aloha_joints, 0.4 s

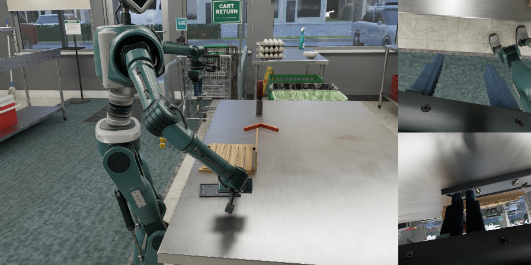R joints 10 66 -51 72 144 -53 60, 353 -356 18, 23 77 -60, -96 29 0, 6. L joints 72 76 -80 119 83 -86 13, 373 336 230, 0 0 -100, -50 -86 1, 56. Torso joints 473. Base. Camera -9 -1483 631, 19 93 -32, 98 -21 -2
[1.262, 1.325, -1.398, 2.072, 1.449, -1.495, 0.221, 0.51, 0.181, 1.145, -0.889, 1.259, 2.519, -0.932, 1.046, 0.05, 0.473, 0.000, 0.000, 0.000]

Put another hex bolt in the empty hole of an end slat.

[1.262, 1.325, -1.398, 2.071, 1.449, -1.495, 0.221, 0.51, 0.250, 1.194, -0.923, 1.338, 2.420, -0.957, 1.134, 0.00, 0.473, 0.000, 0.000, 0.000]
